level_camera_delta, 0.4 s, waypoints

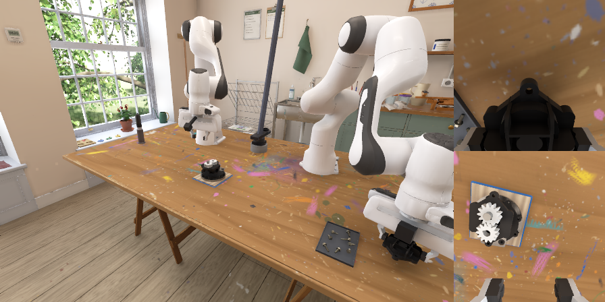R -123 306 938, -4 100 -1, -92 -3 39, 47. L 448 426 424, 0 100 -1, 60 0 -80, 73. Camera 1252, 0 37 93, 100 0 0

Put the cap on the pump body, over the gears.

R372423574500463505500 L380474610501492500490
